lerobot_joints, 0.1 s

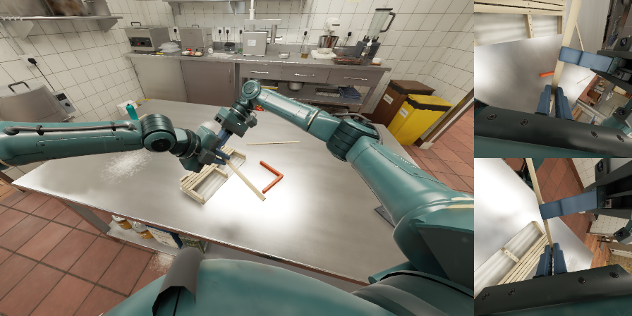R joints 77 27 -70 65 117 -85 16, 533 -62 217, -24 66 -71, -25 66 71, 4. L joints 98 26 -104 105 84 -35 105, 465 -76 219, 24 -66 -71, 24 -67 70, 10. Torso joints 372. Base. Head -15 42. Camera 110 -22 547, 72 -19 -67, -26 -97 0
{"right_j1.pos": 77.3, "right_j2.pos": 27.5, "right_j3.pos": -70.4, "right_j4.pos": 65.4, "right_j5.pos": 117.2, "right_j6.pos": -85.0, "right_j7.pos": 15.5, "right_grip.pos": 4, "left_j1.pos": 98.5, "left_j2.pos": 25.7, "left_j3.pos": -103.6, "left_j4.pos": 105.5, "left_j5.pos": 84.1, "left_j6.pos": -34.6, "left_j7.pos": 104.8, "left_grip.pos": 9, "t1.pos": 372.0, "forward.pos": 0.0, "left.pos": 0.0, "turn_left.pos": 0.0, "pan.pos": -15.1, "tilt.pos": 42.1}

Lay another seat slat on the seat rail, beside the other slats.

{"right_j1.pos": 77.3, "right_j2.pos": 27.3, "right_j3.pos": -70.3, "right_j4.pos": 64.8, "right_j5.pos": 117.5, "right_j6.pos": -85.3, "right_j7.pos": 15.5, "right_grip.pos": 28, "left_j1.pos": 98.5, "left_j2.pos": 25.7, "left_j3.pos": -103.6, "left_j4.pos": 105.5, "left_j5.pos": 84.2, "left_j6.pos": -34.7, "left_j7.pos": 104.7, "left_grip.pos": 0, "t1.pos": 372.0, "forward.pos": 0.0, "left.pos": 0.0, "turn_left.pos": 0.0, "pan.pos": -15.0, "tilt.pos": 42.1}
